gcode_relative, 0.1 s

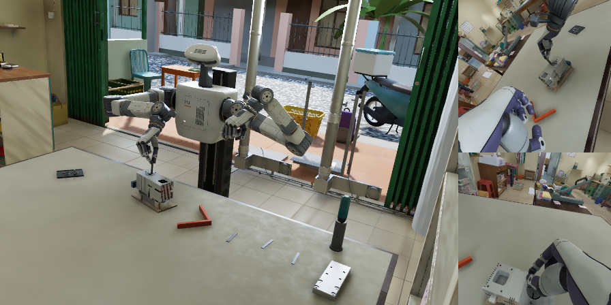R 576 105 179, 14 41 -90, 96 -29 1, 0, tips 16 41 124, 17 53 124, 7 45 63, -10 43 56, -22 42 51. L 399 371 281, 0 0 -100, -82 58 0, 11, tips 17 -29 106, 17 -65 108, 6 -44 74, -10 -40 66, -22 -38 59. Base. Camera 1747 1083 778, -83 -45 -34, -50 86 9

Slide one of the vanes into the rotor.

T1 G91 G1 X0.2 Y0.0 Z1.5
T2 G91 G1 X0.0 Y0.0 Z0.0 A0.0 B0.0 C0.0 S11.3
